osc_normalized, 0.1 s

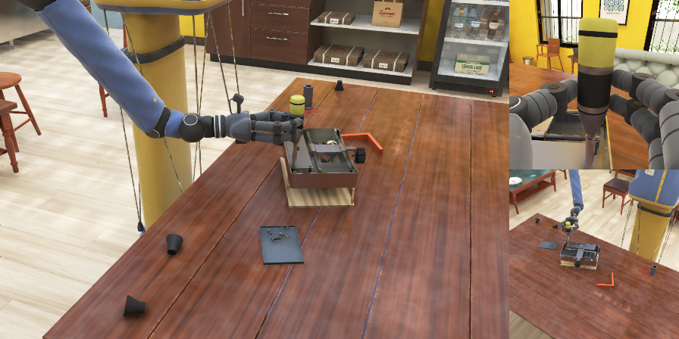R 557 -491 240, 91 41 3, 41 -91 0, 31, tips 0 -27 176, 15 26 178, -15 26 178. Base. Camera 870 -1639 757, -30 82 -48, 94 35 1

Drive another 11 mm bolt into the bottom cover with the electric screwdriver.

[0.000, 0.000, 0.000, 0.000, 0.000, 0.000, 0.79, 0.000, 0.000, 0.000, 0.000, 0.000, 0.000, 0.000, 0.000, 0.000, 0.000, 0.000, 0.000]
